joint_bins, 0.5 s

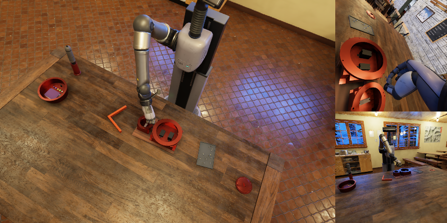R joints 138 5 16 115 -64 12 24, 475 -13 132, 2 3 -100, 68 73 4, 0, tips 15 33 90, 16 44 91, 5 37 56, -9 35 50. Torso joints 751. Base. Camera 978 240 1168, -50 -17 -85, -47 88 10

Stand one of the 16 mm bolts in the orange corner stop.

127 130 128 128 126 128 128 0 128 127 129 128 128 128 128 128 128 128 128 128 128 130 112 128
